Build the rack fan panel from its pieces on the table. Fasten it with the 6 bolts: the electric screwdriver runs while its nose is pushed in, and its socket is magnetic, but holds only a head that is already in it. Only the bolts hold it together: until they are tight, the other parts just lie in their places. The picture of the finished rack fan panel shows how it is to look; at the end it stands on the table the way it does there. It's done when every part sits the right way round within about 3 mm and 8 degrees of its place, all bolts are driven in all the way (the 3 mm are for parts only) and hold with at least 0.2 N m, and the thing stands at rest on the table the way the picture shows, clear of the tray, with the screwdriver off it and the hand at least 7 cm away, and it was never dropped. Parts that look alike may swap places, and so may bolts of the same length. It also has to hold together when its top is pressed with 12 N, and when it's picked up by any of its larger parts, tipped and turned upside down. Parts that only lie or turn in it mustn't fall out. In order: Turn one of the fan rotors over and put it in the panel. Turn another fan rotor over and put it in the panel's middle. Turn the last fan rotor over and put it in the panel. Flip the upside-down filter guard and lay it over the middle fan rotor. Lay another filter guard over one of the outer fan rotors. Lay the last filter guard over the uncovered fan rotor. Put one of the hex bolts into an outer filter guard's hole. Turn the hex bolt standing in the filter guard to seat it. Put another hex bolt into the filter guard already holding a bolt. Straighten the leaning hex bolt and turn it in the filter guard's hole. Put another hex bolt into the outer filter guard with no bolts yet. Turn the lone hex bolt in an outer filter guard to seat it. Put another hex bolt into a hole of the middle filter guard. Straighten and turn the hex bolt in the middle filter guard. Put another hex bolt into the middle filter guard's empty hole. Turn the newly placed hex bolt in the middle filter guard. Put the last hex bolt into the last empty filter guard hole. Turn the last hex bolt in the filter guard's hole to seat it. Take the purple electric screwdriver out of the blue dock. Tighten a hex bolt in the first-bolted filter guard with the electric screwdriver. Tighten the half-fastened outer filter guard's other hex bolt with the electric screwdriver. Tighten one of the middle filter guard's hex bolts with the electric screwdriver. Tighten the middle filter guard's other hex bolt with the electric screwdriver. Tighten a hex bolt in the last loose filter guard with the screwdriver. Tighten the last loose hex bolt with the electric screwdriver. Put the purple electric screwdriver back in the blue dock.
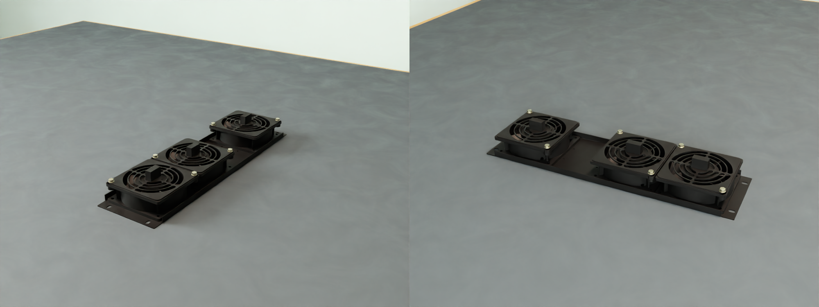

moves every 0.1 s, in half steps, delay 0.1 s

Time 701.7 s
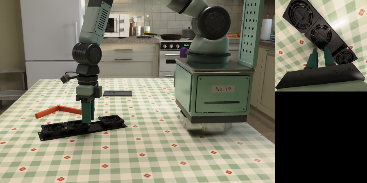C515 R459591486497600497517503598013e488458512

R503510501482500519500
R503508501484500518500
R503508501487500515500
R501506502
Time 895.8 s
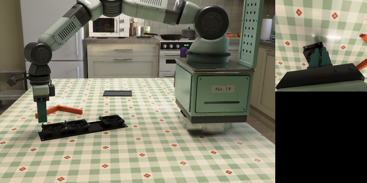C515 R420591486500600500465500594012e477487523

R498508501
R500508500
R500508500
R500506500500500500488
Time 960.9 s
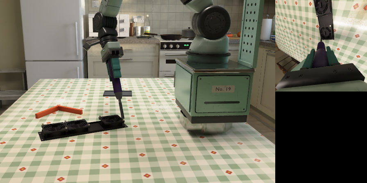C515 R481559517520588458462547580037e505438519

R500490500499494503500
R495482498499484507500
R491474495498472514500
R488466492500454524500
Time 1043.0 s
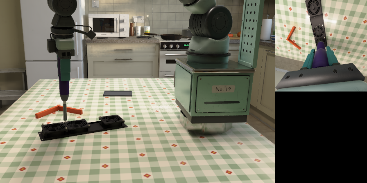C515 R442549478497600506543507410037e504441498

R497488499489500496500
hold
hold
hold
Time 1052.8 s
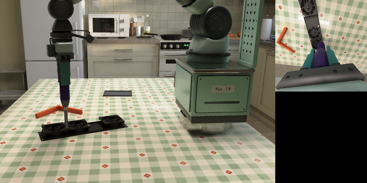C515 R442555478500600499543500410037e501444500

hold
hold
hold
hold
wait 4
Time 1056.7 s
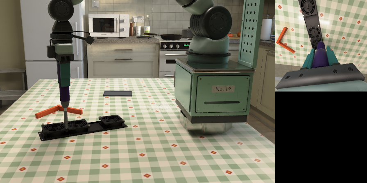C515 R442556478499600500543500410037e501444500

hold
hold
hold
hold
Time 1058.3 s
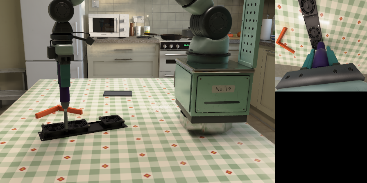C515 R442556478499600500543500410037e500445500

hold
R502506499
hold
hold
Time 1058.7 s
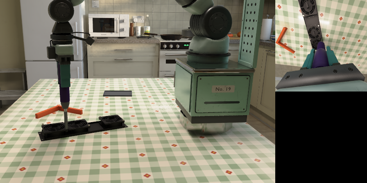C515 R442557478499600500543500410037e500445500

hold
hold
R502506499
hold
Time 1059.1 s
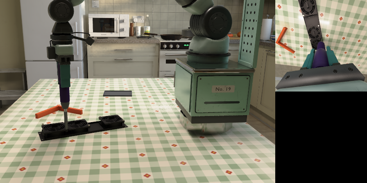C515 R442557478499600500543500410037e500445500

hold
hold
R503506501
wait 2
R502506499
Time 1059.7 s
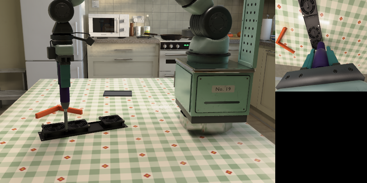C515 R442557478499600499543500410037e500445500

hold
hold
hold
hold
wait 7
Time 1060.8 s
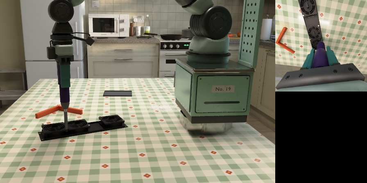C515 R442557478499600500543500410037e500445500

hold
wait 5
R499506503
R496504506497500497500
R493504514489500496500
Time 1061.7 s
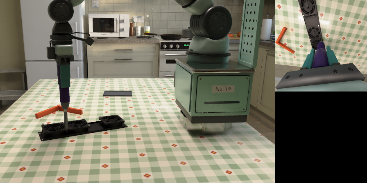C515 R442557479500600498543498410037e500445501

R490504522484500494500
R488506526481500491500
R486506526481500491500
R487508528481500491500
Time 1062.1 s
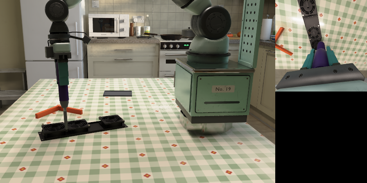C515 R439557483506599487543485411037e497447509

R487510528478502490500
R487512528478502490500
R488512527481500491500
R489514525481500491500
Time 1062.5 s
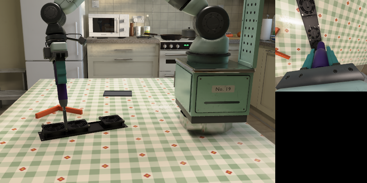C515 R437558489513595471540468414037e492452521

R489516523481500491500
R490514520484500494500
R493512514489500496500
R497506508495500498500
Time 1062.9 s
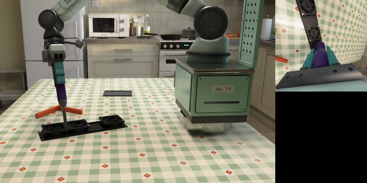C515 R434560494519589458538454420037e488461532

R499502503
R500498500
R500494500
R500492500
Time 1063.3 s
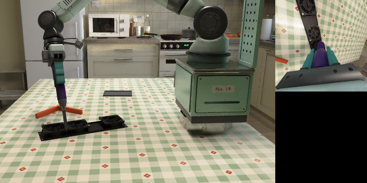C515 R434560495520588457538453420037e488461532

R500490500
hold
hold
hold
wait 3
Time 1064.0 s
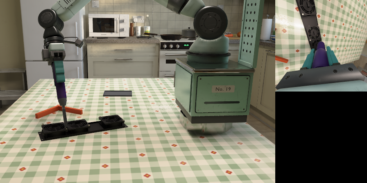C515 R434559494519588458538453420037e488460532

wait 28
R500496500
R499490498
R495482498503500501500
R489470496508500503500
R482458491514500507500
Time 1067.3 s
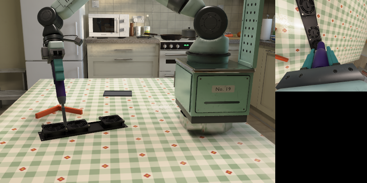C515 R434557494519589459538455419037e489459531

R474450486520500510500
R467454480528500513500
R456462476534500517500
R454476473536500516500
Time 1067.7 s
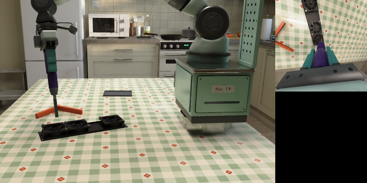C515 R428548491511596475541473413037e491453522

R459490477534500515500
R468502484526500512500
R479508488518500509500
R489508494509500505500
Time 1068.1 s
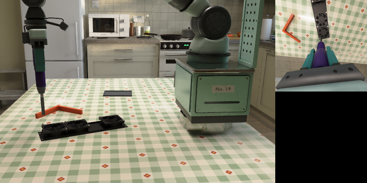C515 R419547486501600498543498410037e491455506

hold
hold
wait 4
R500498500501500502500
hold
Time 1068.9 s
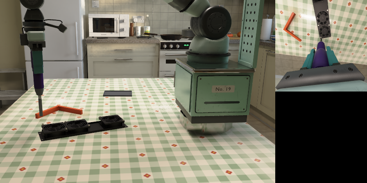C515 R419547486500600499543499410037e491455505

hold
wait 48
R500500500
R501506502
R502514504
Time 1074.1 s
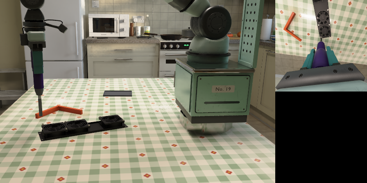C515 R419548486499600499543500410037e491455505

R503522503
R503524501
R503520501
R501514502
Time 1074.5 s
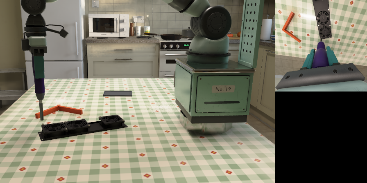C515 R419553486499600499543500410037e490457505

R501510502
R500506500
R500502500
R500500500
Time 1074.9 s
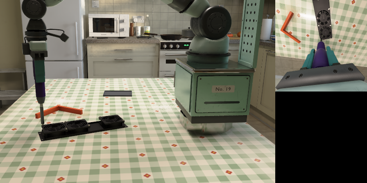C515 R419555486499600499543500410037e489458505

R500500500
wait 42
R500502500
R500504500
R500508500
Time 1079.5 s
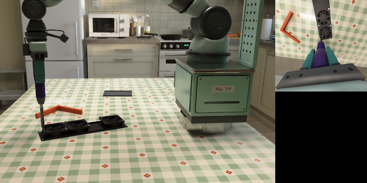C515 R419555486499600499543500410037e489458505

hold
hold
hold
R500506500
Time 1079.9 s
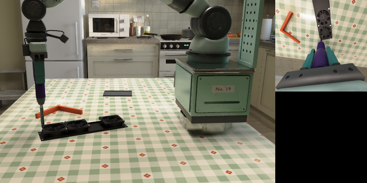C515 R419556486500600499543500410037e489458505

R500508500
hold
hold
hold
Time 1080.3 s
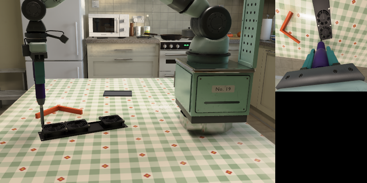C515 R419556486500600500543500410037e489458505

hold
hold
hold
R500508500
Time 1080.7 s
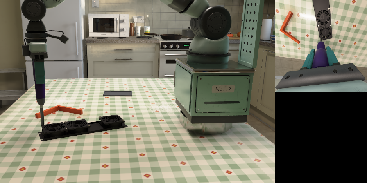C515 R419556486500600500543500410037e489458505

hold
hold
hold
hold
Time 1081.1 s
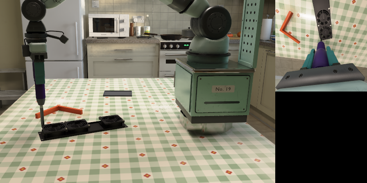C515 R419556486500600500543500410037e489458505

hold
R501508502
hold
hold
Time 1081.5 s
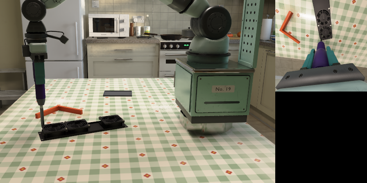C515 R419556486500600499543499410037e489458505

R500506500
hold
hold
R500508500
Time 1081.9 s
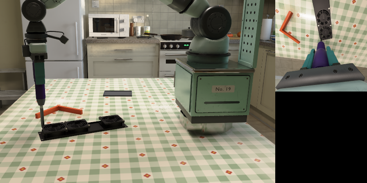C515 R419556486500600499543500410037e489459505

hold
hold
hold
hold
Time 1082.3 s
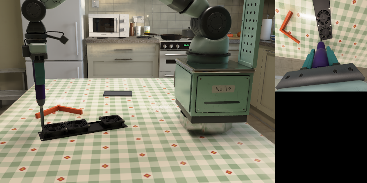C515 R419557486500600500543500410037e489459505

hold
hold
hold
hold
R501508502
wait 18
R502508499
R503506497503500501500
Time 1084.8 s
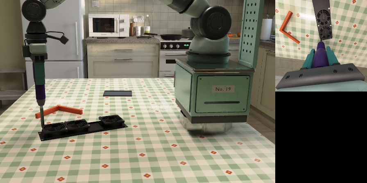C515 R419557486500600499543500410037e489459505

R504506494506500504500
R507506486511500506500
R510506480517500508500
R514508474520500510500
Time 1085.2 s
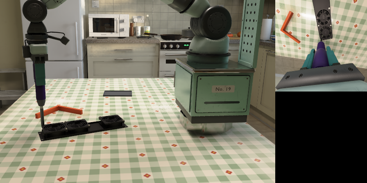C515 R420557484497600506543506410037e491457499

R514508474520500510500
R514510474520500510500
R514512474520500510500
R514512474519500509500
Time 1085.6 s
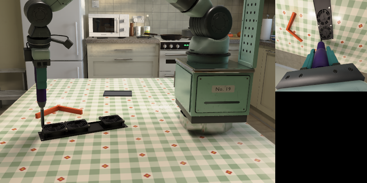C515 R423558478489597521542524412037e495457486

R514514474519500509500
R512516474519500509500
R511516477519500509500
R509514482513500505500
